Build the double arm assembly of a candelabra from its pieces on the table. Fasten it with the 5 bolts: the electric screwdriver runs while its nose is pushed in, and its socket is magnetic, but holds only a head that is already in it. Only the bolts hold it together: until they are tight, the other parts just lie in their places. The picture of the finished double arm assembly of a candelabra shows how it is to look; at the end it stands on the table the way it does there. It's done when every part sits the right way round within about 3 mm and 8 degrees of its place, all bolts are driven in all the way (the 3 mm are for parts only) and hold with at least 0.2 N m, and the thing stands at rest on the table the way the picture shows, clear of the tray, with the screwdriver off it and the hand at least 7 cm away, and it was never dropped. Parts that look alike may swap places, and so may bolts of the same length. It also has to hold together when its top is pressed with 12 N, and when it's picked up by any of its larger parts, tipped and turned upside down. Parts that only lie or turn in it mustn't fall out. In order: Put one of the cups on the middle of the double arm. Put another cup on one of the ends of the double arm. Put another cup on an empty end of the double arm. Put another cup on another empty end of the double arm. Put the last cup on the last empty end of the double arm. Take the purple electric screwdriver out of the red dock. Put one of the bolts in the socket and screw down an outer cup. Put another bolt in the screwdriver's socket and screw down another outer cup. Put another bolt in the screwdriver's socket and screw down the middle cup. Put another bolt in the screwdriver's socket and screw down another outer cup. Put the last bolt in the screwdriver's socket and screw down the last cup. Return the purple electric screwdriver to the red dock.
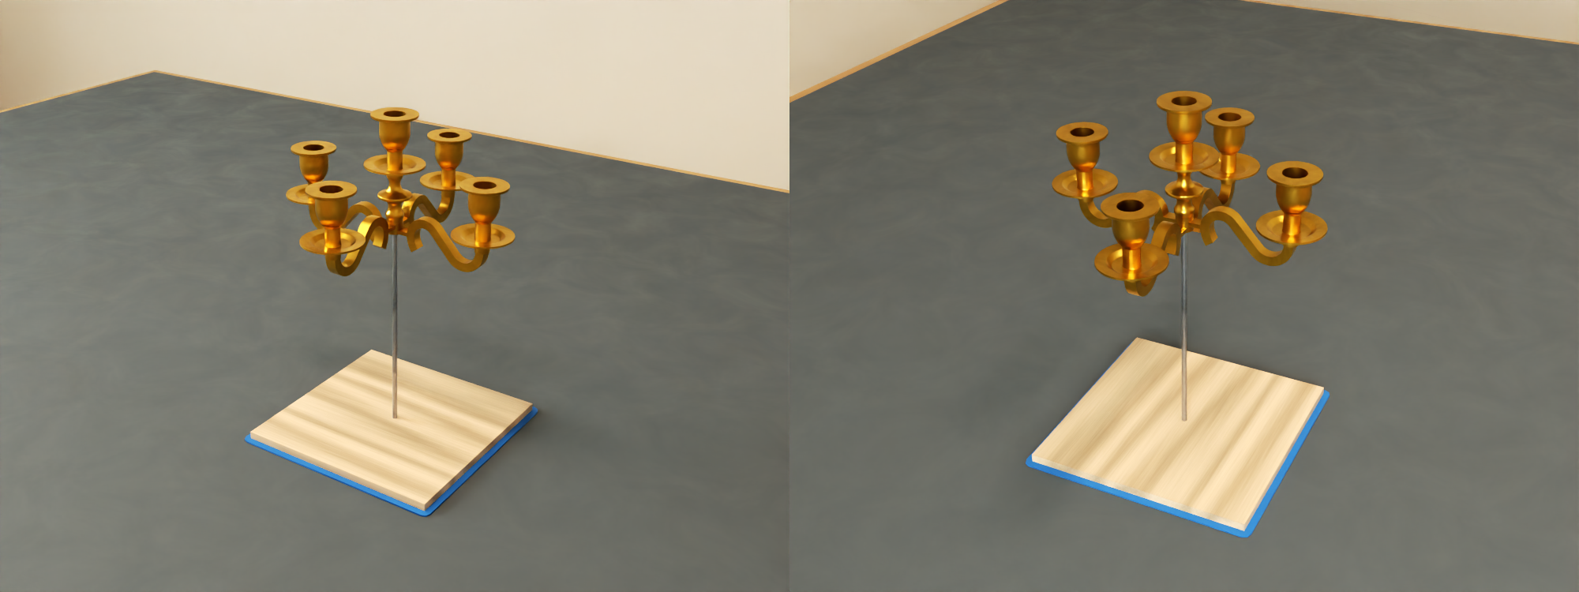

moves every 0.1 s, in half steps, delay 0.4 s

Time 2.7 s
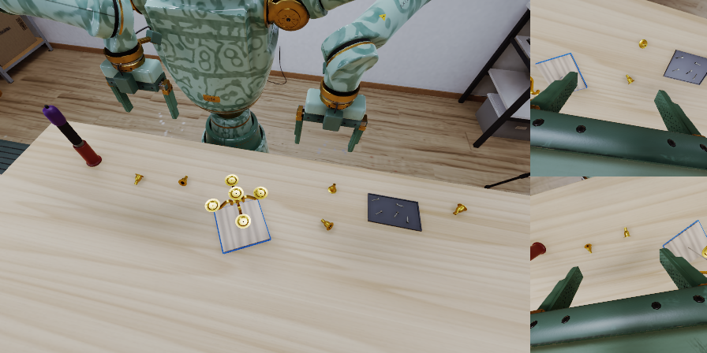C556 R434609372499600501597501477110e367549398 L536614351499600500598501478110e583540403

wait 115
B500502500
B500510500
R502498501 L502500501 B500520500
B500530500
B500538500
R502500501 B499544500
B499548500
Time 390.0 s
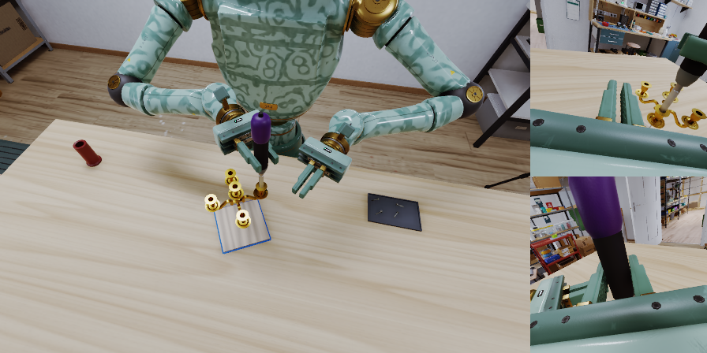C556 R505603327553498415415500447029e409613400 L521619321439510421421501561008e624606379

R496500498
R496498498
R496498500
R497498501
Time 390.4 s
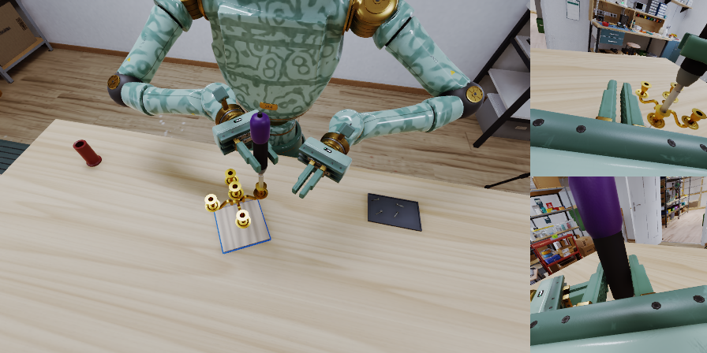C556 R505603327553498416416501447029e409613400 L521619321439510421421501561008e624606379

hold
R502498501
R504500502
hold
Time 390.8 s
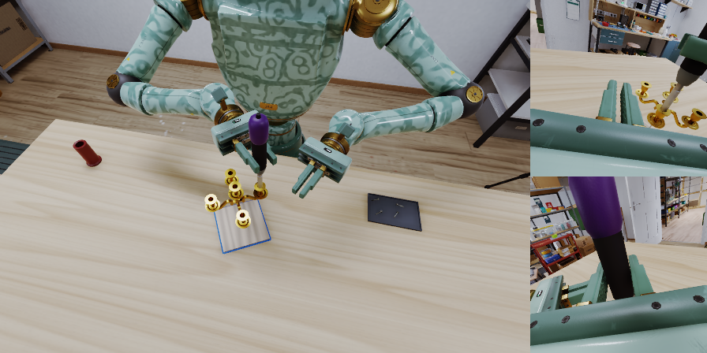C556 R504603327553499415415501447029e408613400 L521619320439510421421501561008e624606379

R501500503
hold
hold
hold
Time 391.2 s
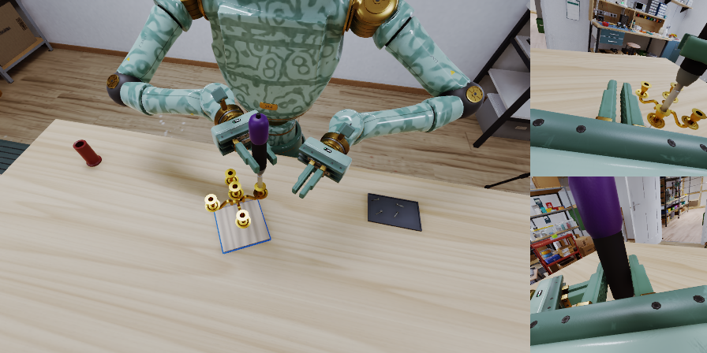C556 R504603327553499415415501447029e409613400 L521619321439510421421501561008e624605379

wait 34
R502502501
R502504501
hold
R500504500
hold
R500504500
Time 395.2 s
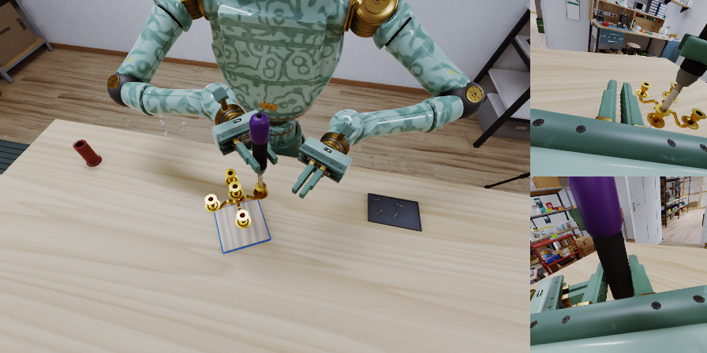C556 R505603327553499415415501447029e409613400 L521619321439510421421501561008e624605379

hold
R500504500
hold
R500506500
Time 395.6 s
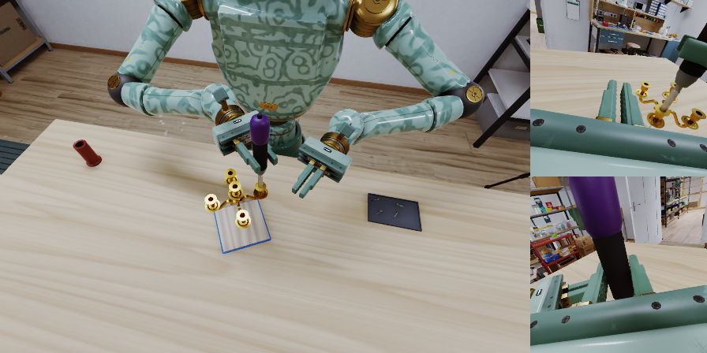C556 R505603327553499415415501447029e409613400 L521619321439510421421501561008e624605379

hold
hold
hold
hold
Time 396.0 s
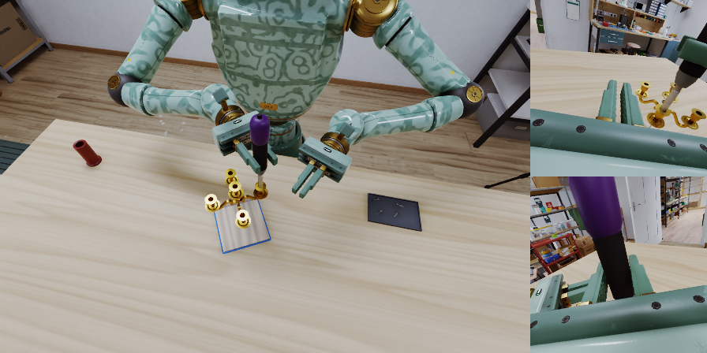C556 R505603327553499415415501447029e409613400 L521619321439510421421501561008e624606379

hold
hold
hold
hold
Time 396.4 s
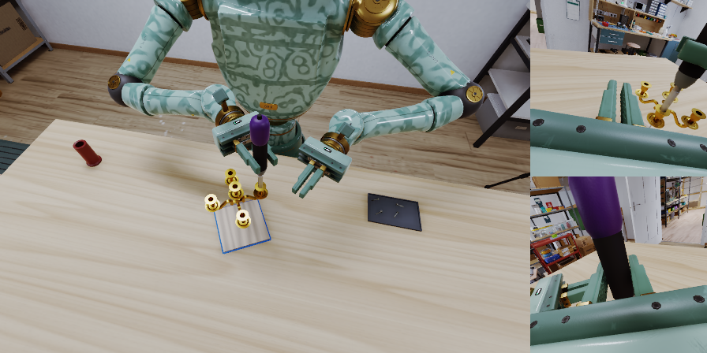C556 R505604327553499415415501447029e409614400 L521619321439510421421501561008e624606379

hold
hold
R500504500
hold
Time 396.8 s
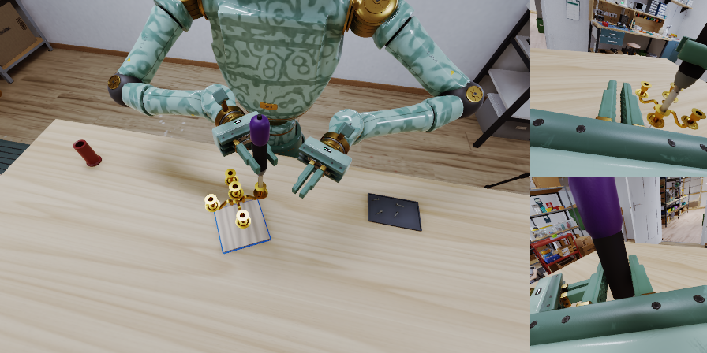C556 R505604327553499416416501447029e409614400 L521619321439510421421501561008e624606379

R500506500
L501504503500502500500
L503510510500504500500
L493528508499516502500
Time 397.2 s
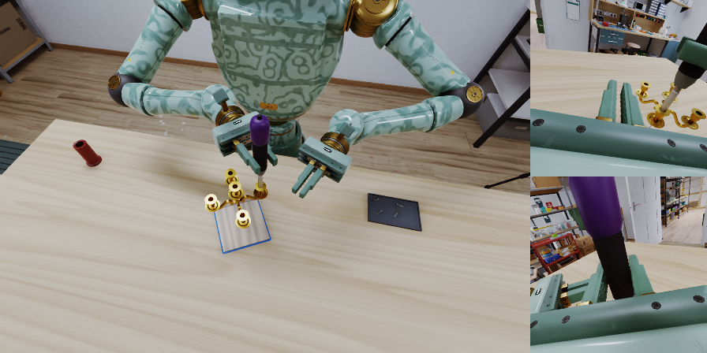C556 R505604327553499416416501447029e409614400 L521619321439510421421501561008e624605379

L472552504498538504500
R500506500 L465564501499550502500
L469554502499546497500
L473542502498540495500
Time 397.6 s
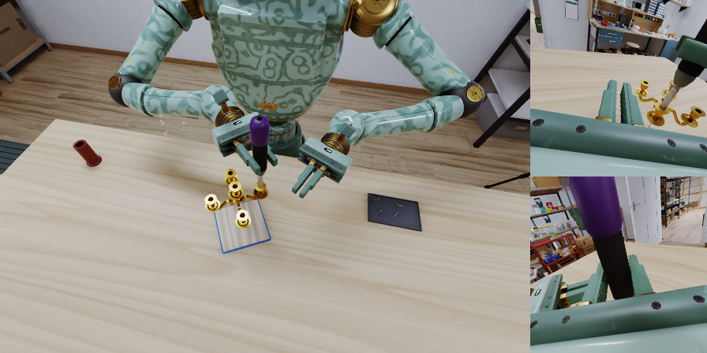C556 R505604327554499416416501446029e409614400 L521620321438510422422501562008e625605380

L476542501499540493500e457602552
L479558498498544488500
L474568500495554485500
L464568505495560476500
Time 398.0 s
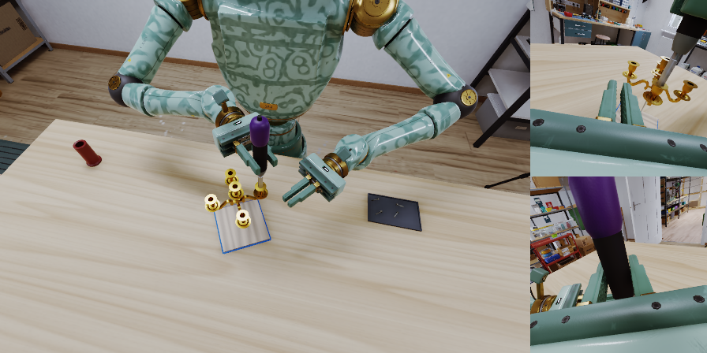C556 R505604327553499416416501447029e409614401 L515631322418508443443501582008e624610382

L463570506496560468500
L462574508501556461500
R502504501 L458576509504554458500
L454566512506542464500
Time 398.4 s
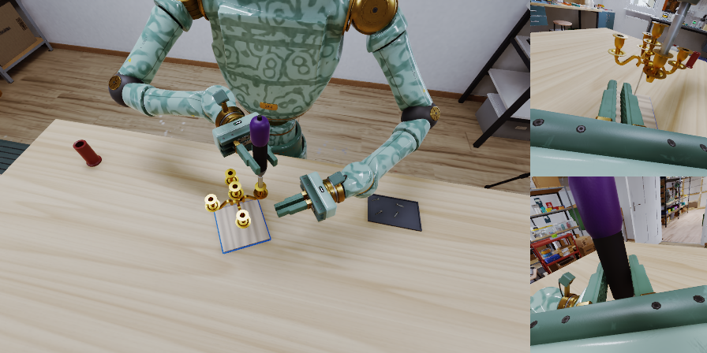C556 R505604327553498415415501447029e409614401 L509643321405515473474506596008e611628388

R500504500 L453550513507526473500
L462534513502514484500
L472520510
R502504501 L484512507
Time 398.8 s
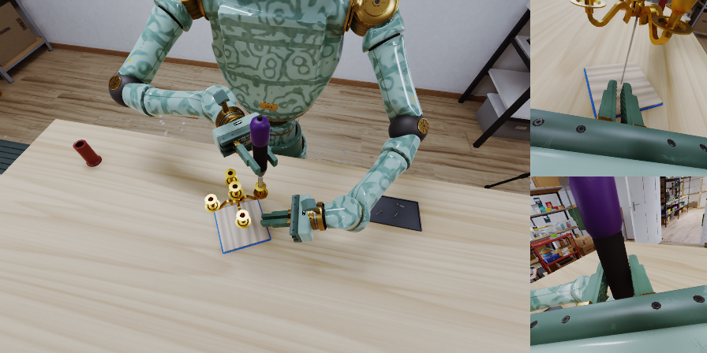C556 R505605327553499415415500447029e409614400 L498661323411541518523506597008e589621366

L492506503
L497504501
R500504500 L500506500
R500506500 L502508501
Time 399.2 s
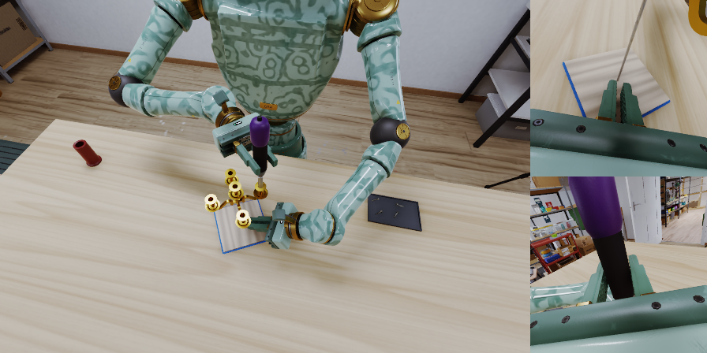C556 R505605327553499415415501447029e409614400 L491667325417549527532501595008e581620364

L500508500
L500508500
L500510500
hold
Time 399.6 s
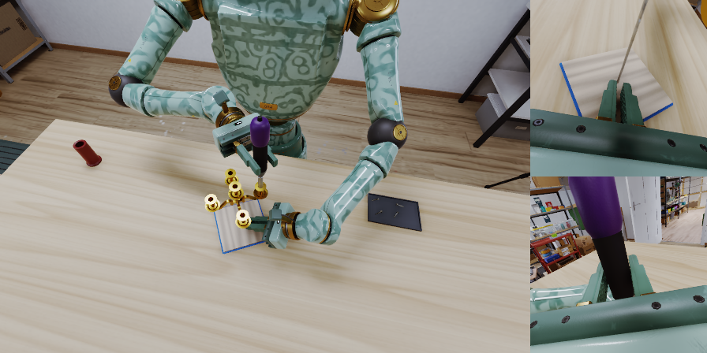C556 R505605327553499416416501446029e409614401 L490669326417549527532502595008e580621364

L500512500501500498500
hold
R500506500
hold
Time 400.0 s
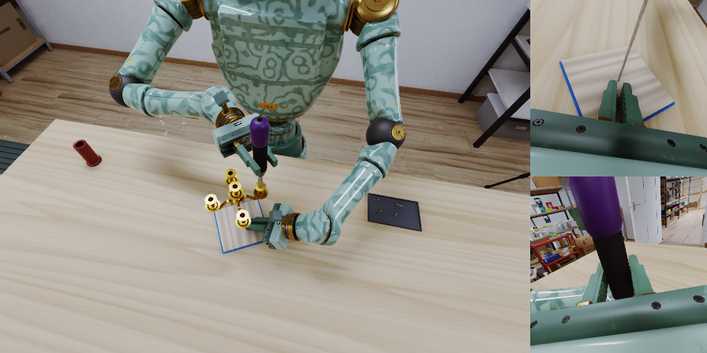C556 R505605327553498415415500447029e409614401 L490670326417549527532502595008e579621364

hold
hold
hold
hold
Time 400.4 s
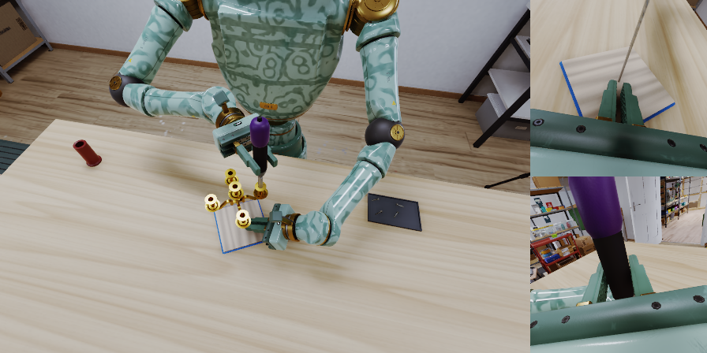C556 R505605327553498415415500447029e409615401 L490670325417548527532501595008e579621364

R500506500
hold
hold
hold
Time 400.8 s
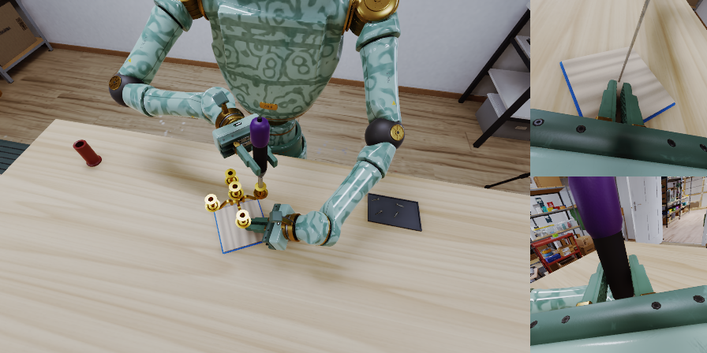C556 R505605327554498416416501446029e409615401 L490670325417548527532501595008e579621364

hold
hold
hold
hold
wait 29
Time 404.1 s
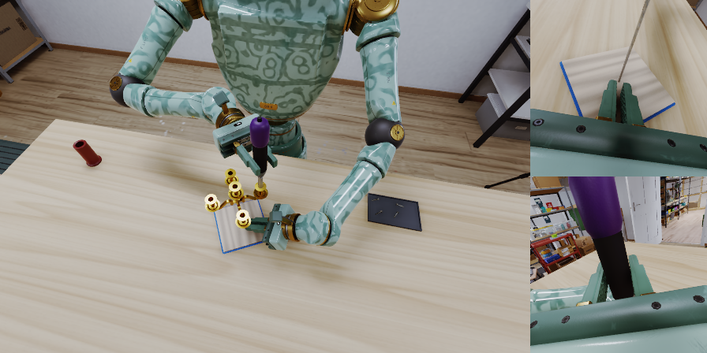C556 R505605327553498415415500447029e409615401 L490670325417548527532501595008e579621364

hold
hold
hold
hold
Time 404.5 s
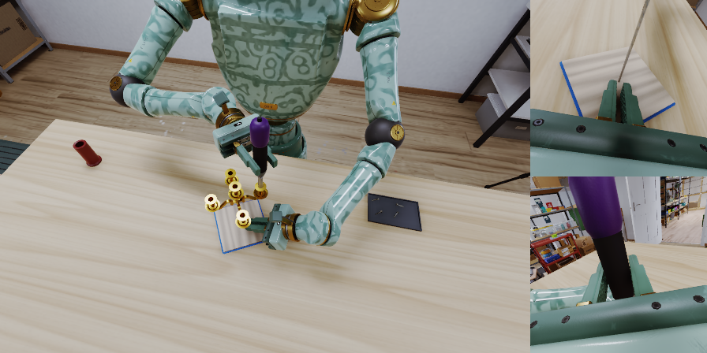C556 R505605327553498415415500447029e409615401 L490670325417548527532501595008e579621364

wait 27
R500504500
R500500500
R500498500
R500496500
R501492503
R501488503
R502480501
R502474501
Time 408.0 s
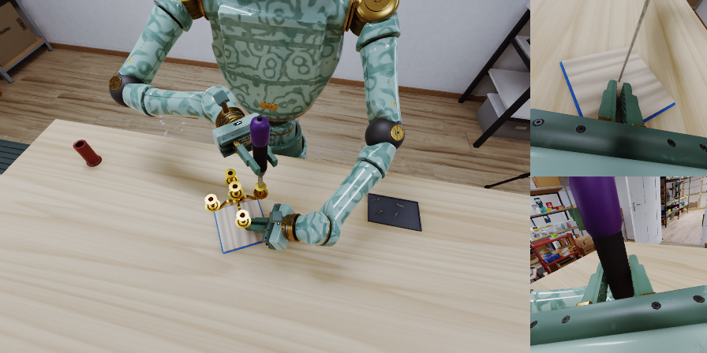C556 R505605327553498415415500447029e409614401 L490670325417548527532501595008e579621364

R502476501 L501508503
R502476501 L501504503
R500478500 L501496503
R498480499 L501490503
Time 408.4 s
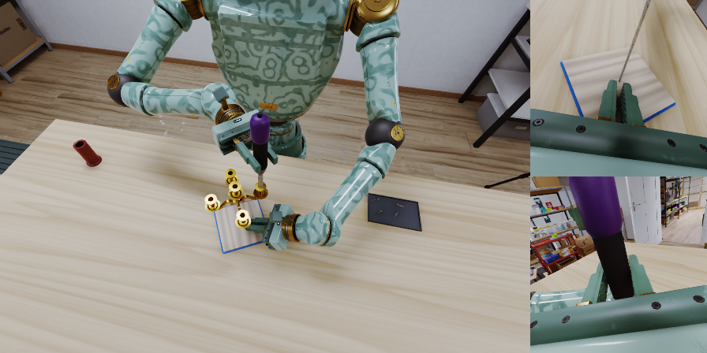C556 R505602327553499415415501447029e409613400 L490670325417548527532501595008e579621364

R497482501 L509484499
R499484502 L524484495
R502488501 L551482491502502496500
R502492501 L579480491502504490500
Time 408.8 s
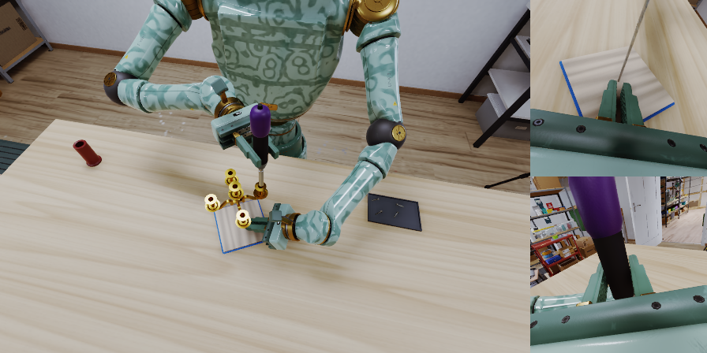C556 R505597327554499416416501446029e408610398 L490669326417549527532501595008e580621364

R502494501 L598480499502506484500
L602484509505510478500
L608488516505512472500
R499500502 L615496521505514467500
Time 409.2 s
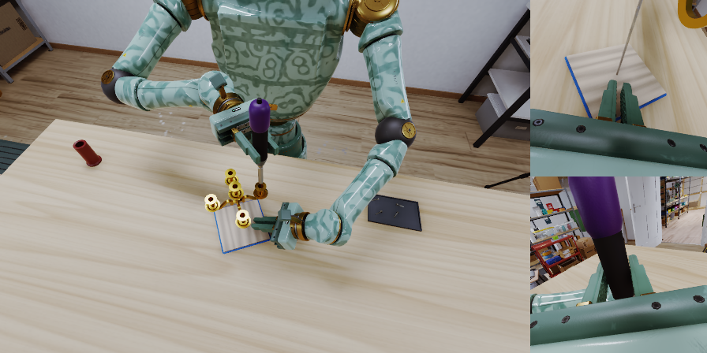C556 R505595327553499416416501447029e408608397 L500665324419552528533500595008e588617363

L618500524502516464500
L618502524500516463500
L619502521495514464500
L621502517491514464500
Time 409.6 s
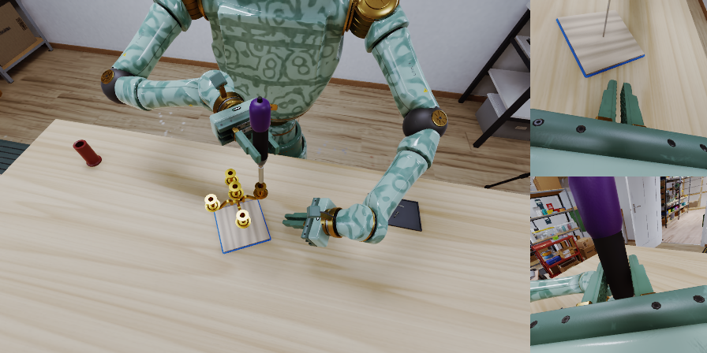C556 R505595327553499415416501447029e408608397 L520663326430563534537492592008e599611363

L621500517487512464500
L615498519484508465500
L616498522479504468500
L616498522475502470500
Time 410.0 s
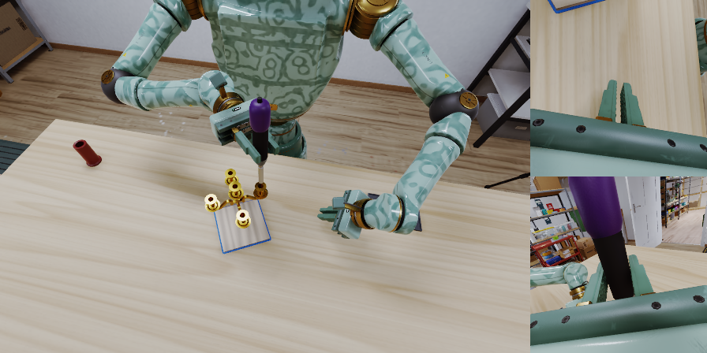C556 R505595327553499416416501447029e408608397 L545663330453580538543483589008e611601365

L615500519473500472500
L614502516472498473500
L612500516475496477500
L610500517478494480500
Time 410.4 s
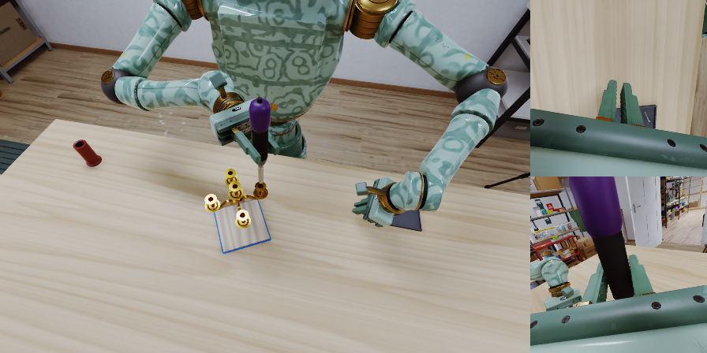C556 R505595327553499416416501446029e408608397 L569663334475593527543485589008e624592373

L595504515482494486500
L573510512487496490500
L543516507492498493500
L516516502
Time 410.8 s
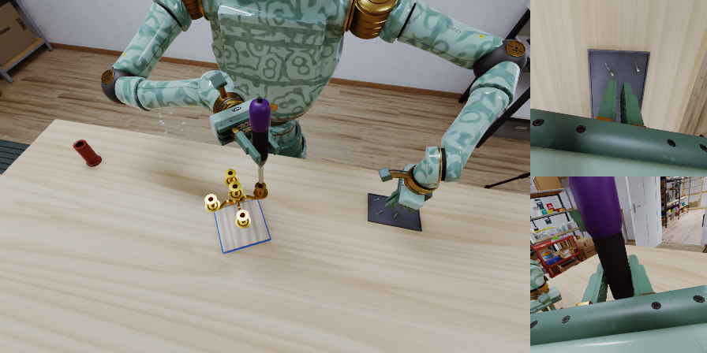C556 R505595327553499416416501447029e408608397 L594663338492599508539495592008e637585387

L504510502
hold
hold
hold
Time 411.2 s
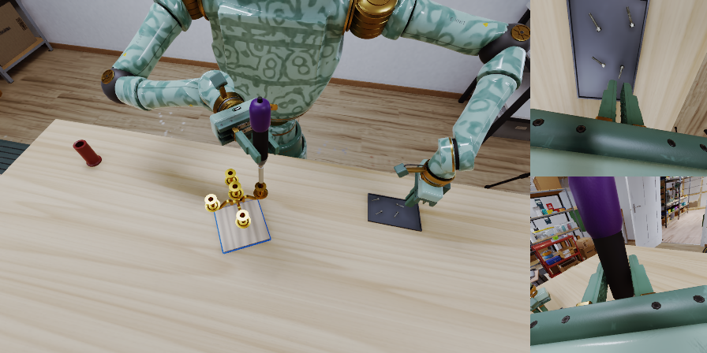C556 R505595327553499415415501447029e408608397 L607666340499600500536501593008e642581397

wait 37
L497502501
L495504502
L495506502
L495508502
L495508502
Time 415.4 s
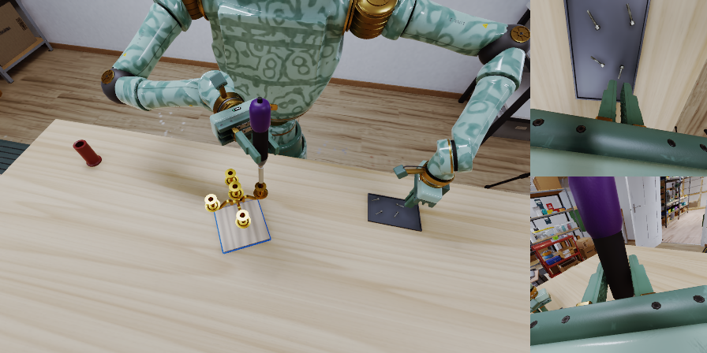C556 R505595327553499415415501447029e408608397 L607667340499600500536501593008e642581396

L494506504500502500500
L494506504
L497508503
L497508501
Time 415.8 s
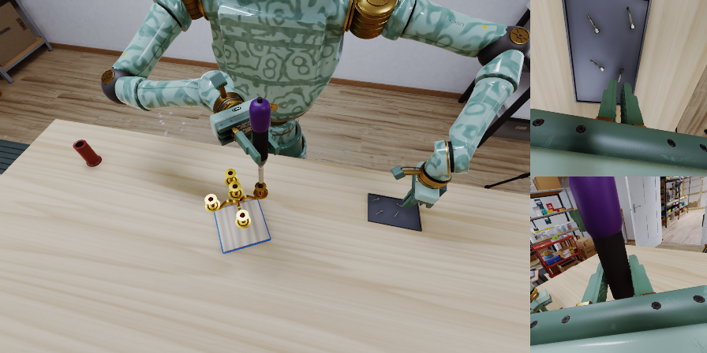C556 R505595327553499415415501447029e408608397 L606669340499600500536501593008e641582395

L497508503
L497508503
L499506502
L502504501
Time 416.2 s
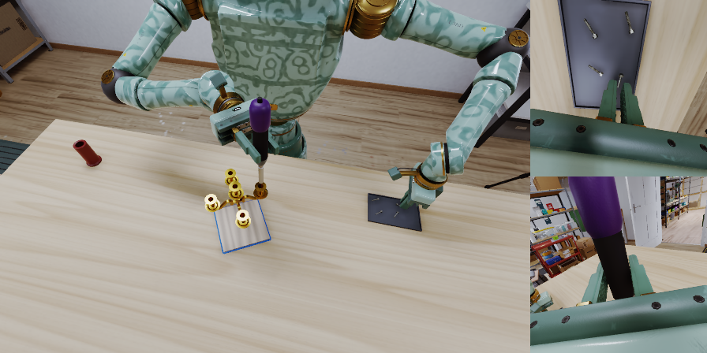C556 R505595327553499415415501447029e408608397 L605670341499600500537501593008e641583395

hold
L500502500
L499502502
L499502502
